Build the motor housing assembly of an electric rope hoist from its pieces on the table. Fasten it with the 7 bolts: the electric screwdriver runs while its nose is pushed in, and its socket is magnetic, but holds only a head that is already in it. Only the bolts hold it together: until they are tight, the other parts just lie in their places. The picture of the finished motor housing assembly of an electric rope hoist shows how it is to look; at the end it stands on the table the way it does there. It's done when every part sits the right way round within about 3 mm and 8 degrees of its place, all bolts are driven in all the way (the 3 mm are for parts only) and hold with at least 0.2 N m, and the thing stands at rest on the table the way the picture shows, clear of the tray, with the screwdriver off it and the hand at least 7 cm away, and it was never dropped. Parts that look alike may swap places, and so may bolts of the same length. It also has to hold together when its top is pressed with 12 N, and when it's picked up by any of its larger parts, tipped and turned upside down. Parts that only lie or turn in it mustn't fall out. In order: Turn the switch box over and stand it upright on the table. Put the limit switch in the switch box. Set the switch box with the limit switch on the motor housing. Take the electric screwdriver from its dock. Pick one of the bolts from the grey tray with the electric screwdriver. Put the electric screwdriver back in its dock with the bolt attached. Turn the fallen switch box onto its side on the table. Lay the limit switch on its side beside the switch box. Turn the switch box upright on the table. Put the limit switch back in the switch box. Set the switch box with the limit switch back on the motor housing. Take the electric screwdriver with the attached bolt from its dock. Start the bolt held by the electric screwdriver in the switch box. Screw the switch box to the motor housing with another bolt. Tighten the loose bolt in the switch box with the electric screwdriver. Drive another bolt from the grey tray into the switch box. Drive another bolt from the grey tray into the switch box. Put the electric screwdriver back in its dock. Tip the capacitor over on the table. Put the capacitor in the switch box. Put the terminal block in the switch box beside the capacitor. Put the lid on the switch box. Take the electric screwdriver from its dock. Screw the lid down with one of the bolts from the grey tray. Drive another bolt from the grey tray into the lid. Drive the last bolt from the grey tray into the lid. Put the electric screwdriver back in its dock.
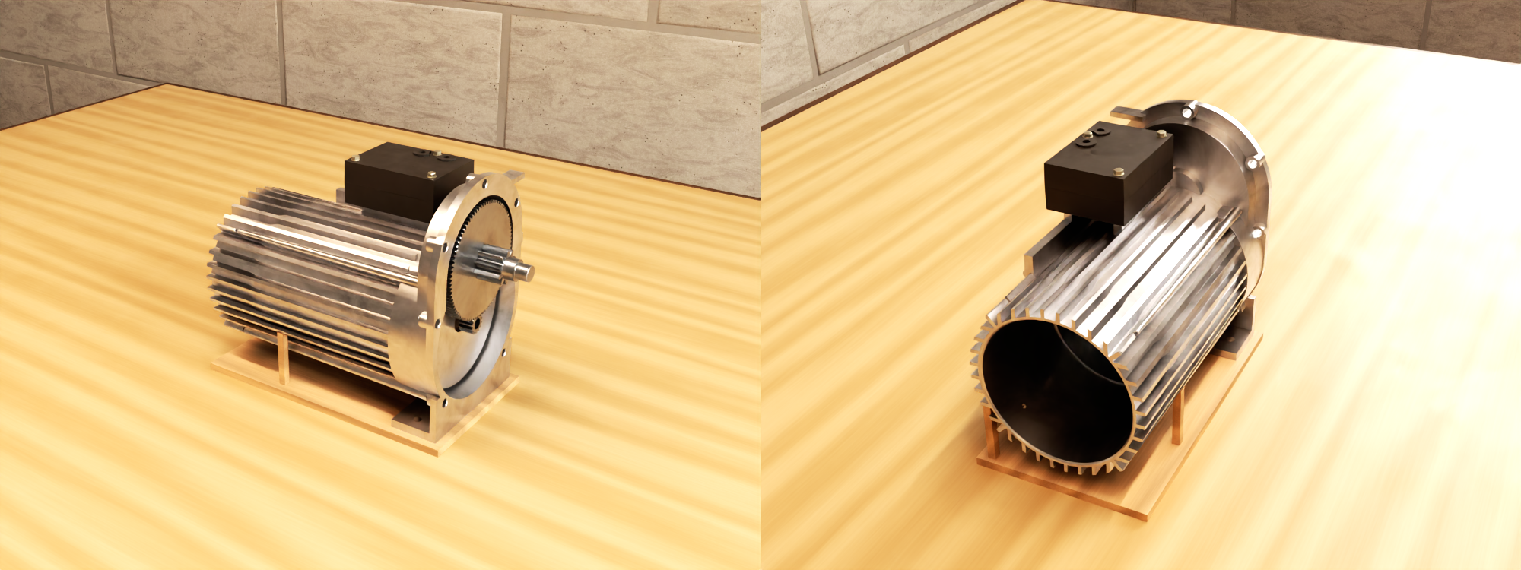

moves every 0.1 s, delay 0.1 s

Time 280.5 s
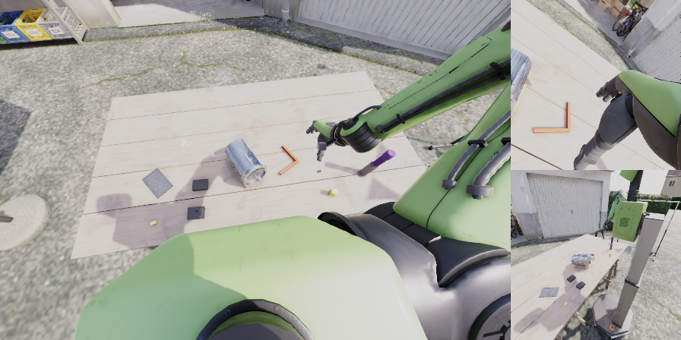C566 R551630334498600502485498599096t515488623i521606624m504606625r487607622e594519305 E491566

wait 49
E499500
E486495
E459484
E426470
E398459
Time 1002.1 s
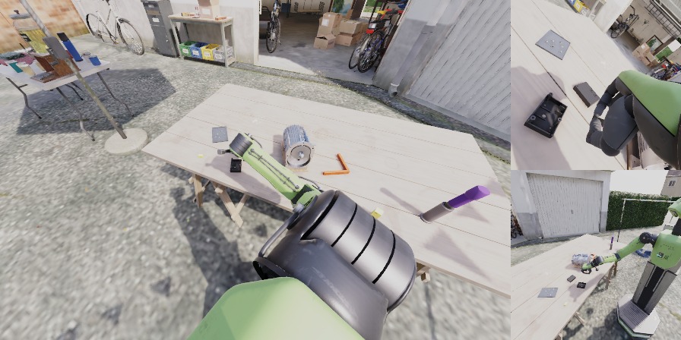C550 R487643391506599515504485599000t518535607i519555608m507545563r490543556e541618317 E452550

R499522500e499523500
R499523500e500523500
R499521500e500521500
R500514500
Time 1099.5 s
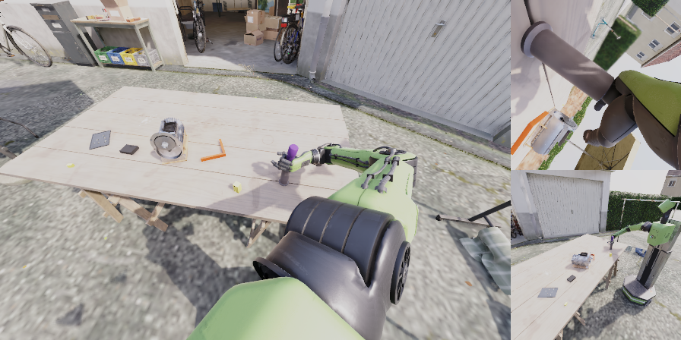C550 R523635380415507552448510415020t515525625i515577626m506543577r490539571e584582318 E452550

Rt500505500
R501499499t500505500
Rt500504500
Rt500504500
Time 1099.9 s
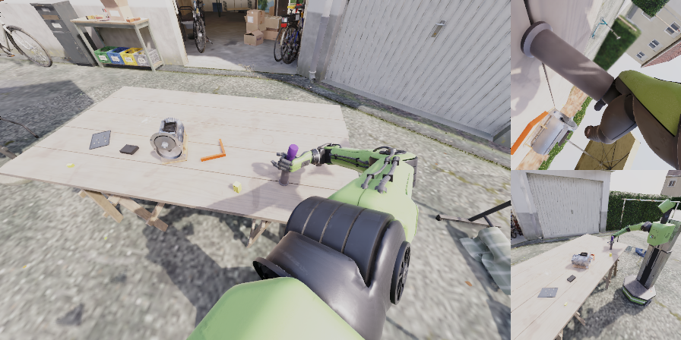C550 R523635380415507552448510415014t516531625i515577626m506543577r490539571e584582318 E452550

Rt500504500
Rt500504500
Rt500504500
Rt500505500
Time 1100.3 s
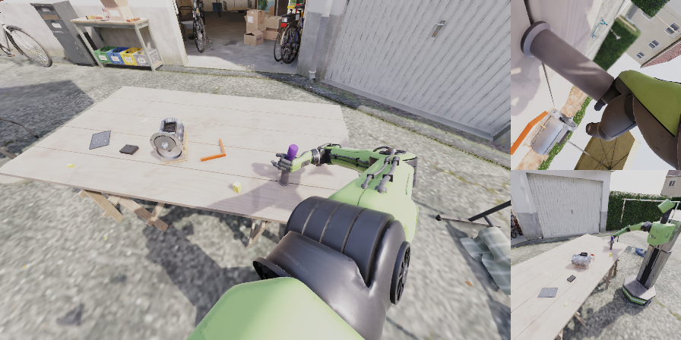C550 R523635380415507552448510415009t516536625i515577626m506543577r490539571e584582318 E452550

hold
Rt500505500
Rt499501499i500498500
Rt500509496i501488498m500500497r500501495
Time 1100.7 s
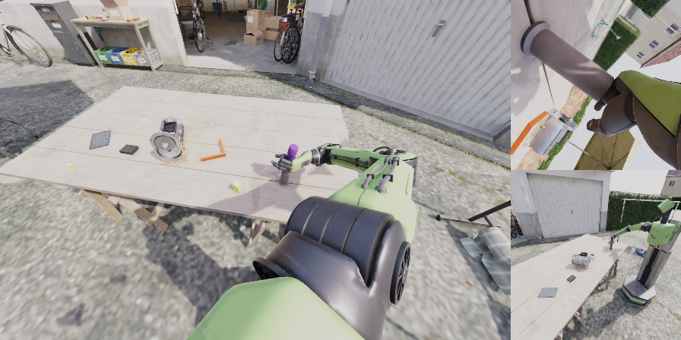C550 R523635380415507552448510415004t516541625i515577626m506543577r490539571e584582318 E452550

Rt502520490i502476494m500500496
Rt504529484i504468489m500500496
Rm500500496r500501495
Rt503520488i504477490m500500496
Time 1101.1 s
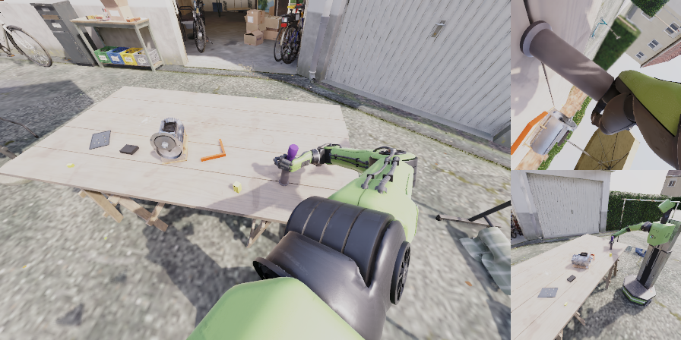C550 R523635379415507552448510415000t517554619i516562623m506542575r491538570e584582318 E452550

Rt503520489m500500496r500502495
Ri500476490m500500496r500502495
Ri495481491m500500496
Ri495488494r500502495
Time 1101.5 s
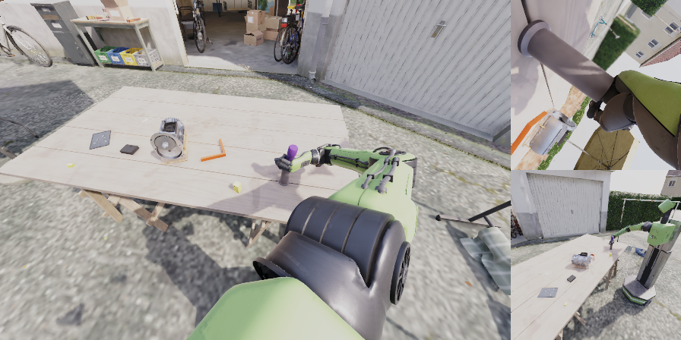C550 R523635380415507552448509415000t516560617i524553620m506541575r491537569e584582318 E452550

Rt504515491i496487494
R503500500t505516491i498486493
Ri499485493
Ri496487494
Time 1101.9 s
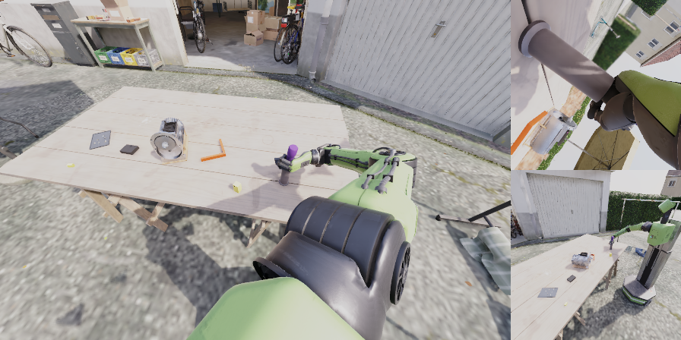C550 R523635380415507553448509415000t516561617i525551620m506541575r491537569e584583318 E452550

Ri495492496m500500496r500502495
Ri497490495
Rt507516491i500488494m501500497
Rr500502495
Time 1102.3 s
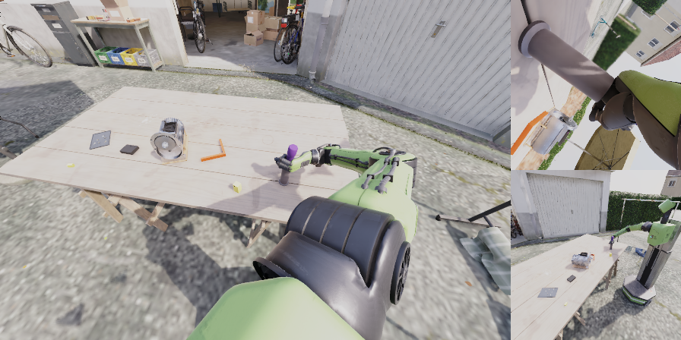C550 R523635380415507553448509415000t512561617i520549619m505542575r491537569e584582318 E452550

Rt507518491
Rt508520490
Rt508520489i501488494m501500497r500502495
Rm501500497
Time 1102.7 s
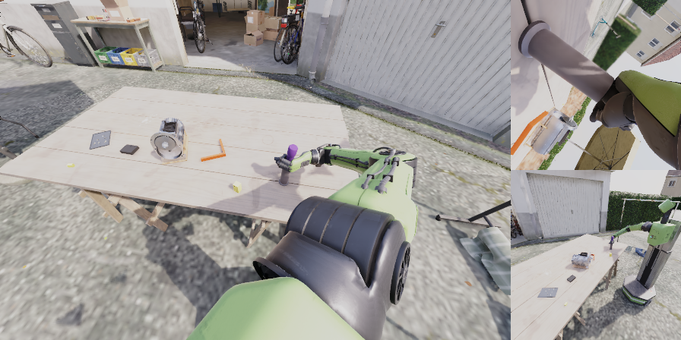C550 R523635380415507553448509415000t511560618i519549619m506543575r491537569e584582318 E452550

Rt508520488
hold
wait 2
R503498500
R503493500e500492501
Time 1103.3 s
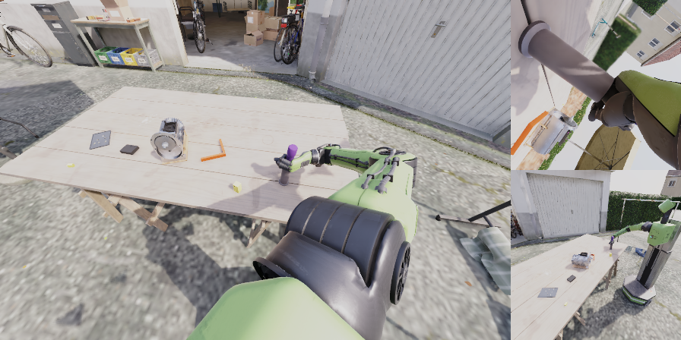C550 R523635380415507553448509415000t513561618i521549619m506543576r491537569e584582318 E452550

R503484500e500483500
R502475499e500475501
R501471497e500472501
R500472498e500472500
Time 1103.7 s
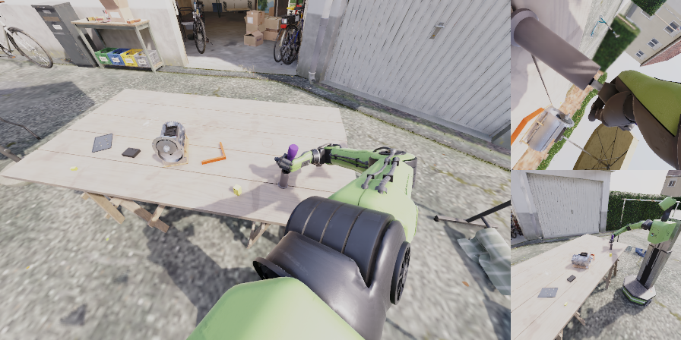C550 R523635380415507552448509415000t513561618i521549619m506543576r491537569e583584318 E452550

R500477499e501475500
R500484499e501482499
R500492499500500499500
hold
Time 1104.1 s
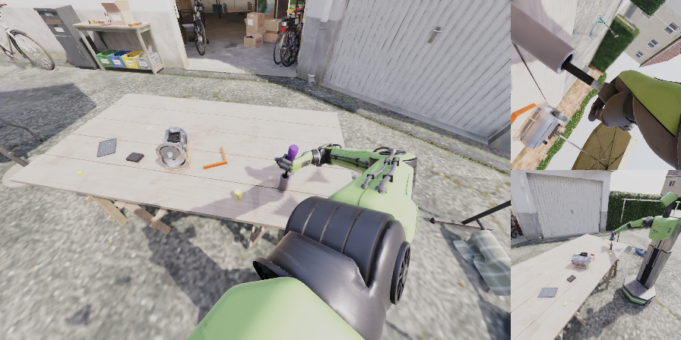C550 R523635379415507552448509415000t513561618i521549619m506543576r491537569e583583318 E452550

hold
hold
hold
hold
R500497499
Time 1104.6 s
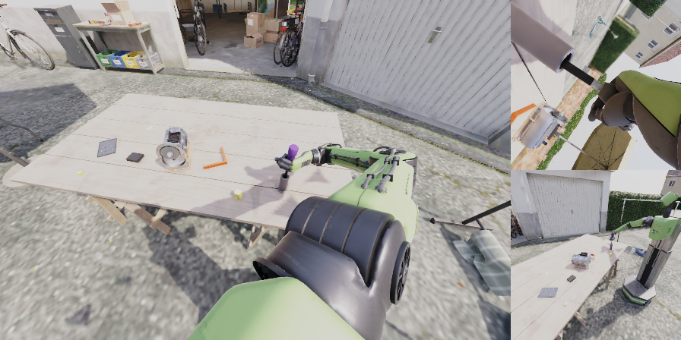C550 R523635379415507552449510415000t513561618i521549619m506543576r491537569e583582318 E452550

R500492499
R500484499e500484500
R500476500e500477500
R499473499e500473500
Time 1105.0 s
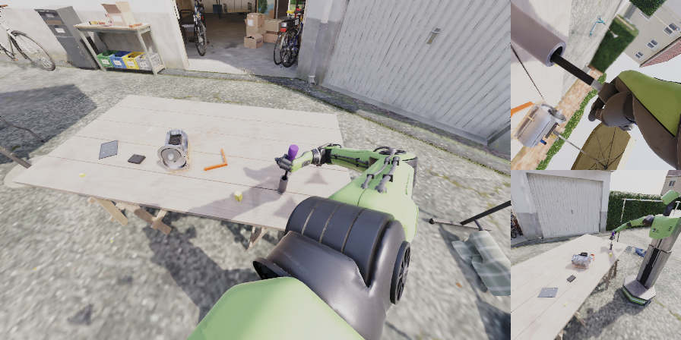C550 R523635379415507552449509415000t513561618i521549619m506543576r491537569e583583318 E452550

R499474499e500474500
R500478499e500477499
R500486499i499487493
R500494499
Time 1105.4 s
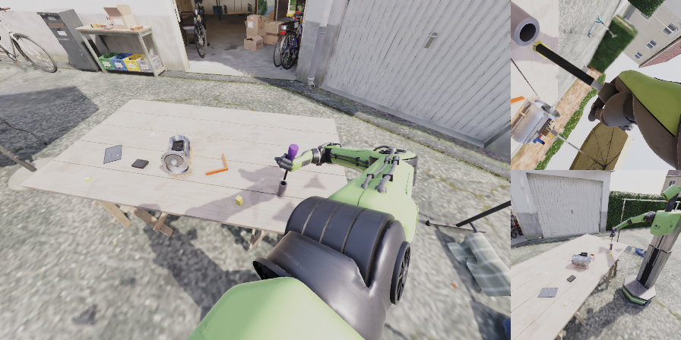C550 R523634379415507552449510414000t513561618i521549619m506543576r491537569e583583318 E452550

hold
hold
hold
hold
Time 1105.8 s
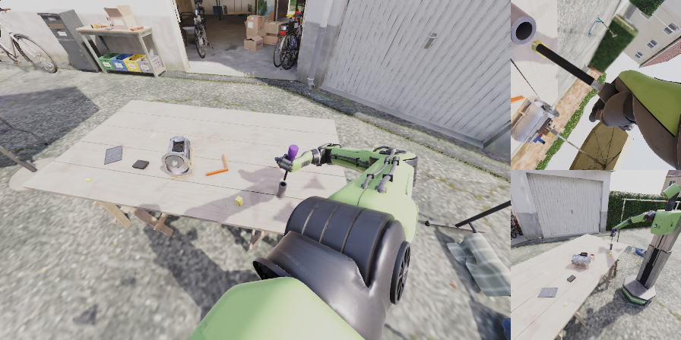C550 R523635379415507552449510415000t512560618i520549619m506543576r491537569e583582318 E452550

hold
hold
hold
hold
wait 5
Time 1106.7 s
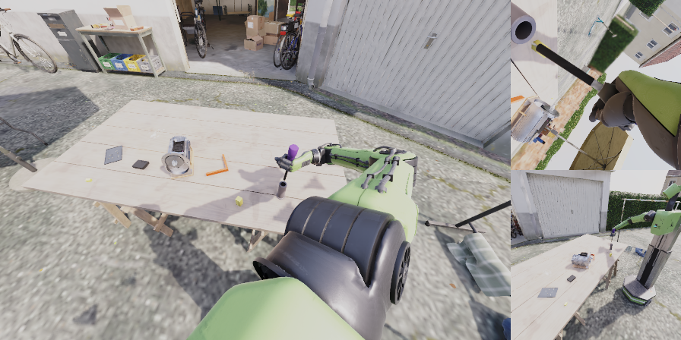C550 R523635379415507552449510415000t512560618i520549619m506543576r491537569e583582318 E452550

hold
hold
hold
hold
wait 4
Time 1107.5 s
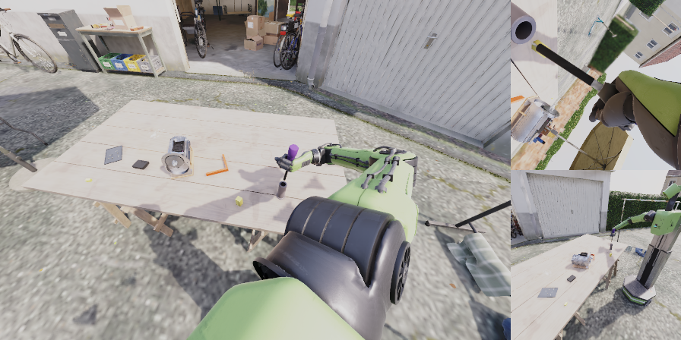C550 R523635379415507552449510415000t512560618i520549619m506543576r491537569e583582318 E452550

hold
hold
hold
hold
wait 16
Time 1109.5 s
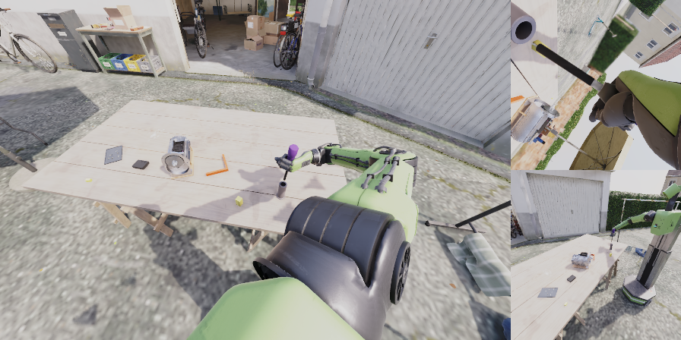C550 R523635379415507552449510415000t512560618i520549619m506543576r491537569e583582318 E452550

hold
hold
hold
hold
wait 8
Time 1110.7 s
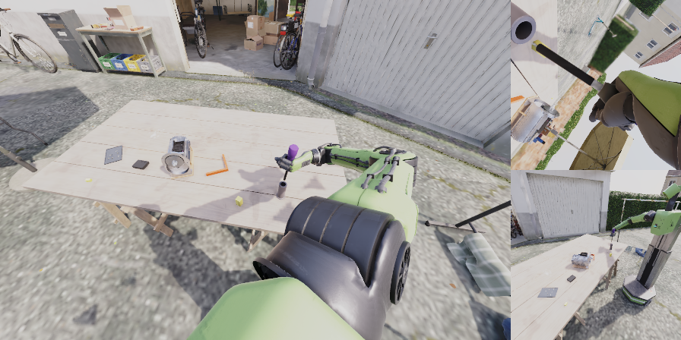C550 R523635379415507552449510415000t512560618i520549619m506543576r491537569e583582318 E452550

hold
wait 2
R501498501
R503492508499500498500
R506485516499501497500
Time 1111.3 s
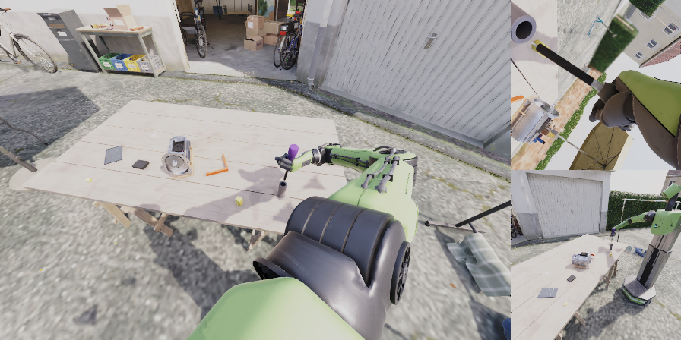C550 R524634380415507552449510415000t512560618i520549619m506543576r491537569e583582318 E452550

R509476524500501497500
R511469529500502496500
R512466530500502496500
R513465527500502496500
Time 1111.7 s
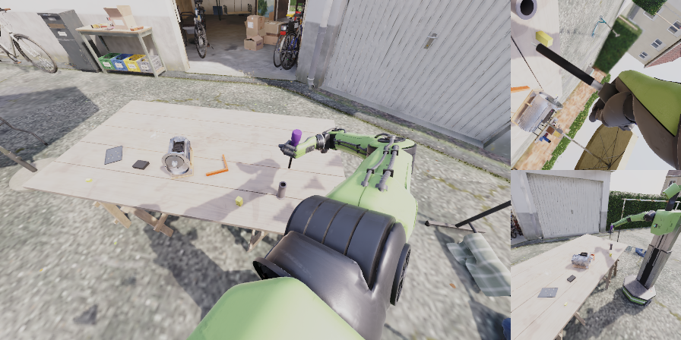C550 R528623391416511553448512415000t512560618i520549619m506543576r491537569e581576323 E452550

R513465525500503496500
R513464524500504497500
R513462521500504497500
R513460519500503497500
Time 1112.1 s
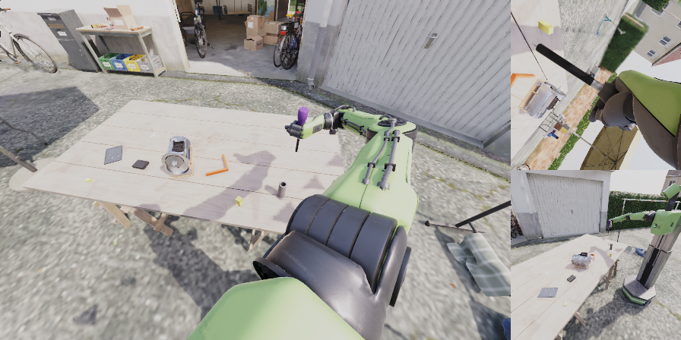C550 R534608402419516556445515418000t512560618i520549619m506543576r491537569e579568328 E452550

R514460517501503498500
R514461516501504498500
R514459515500504498500
R514457513500504498500
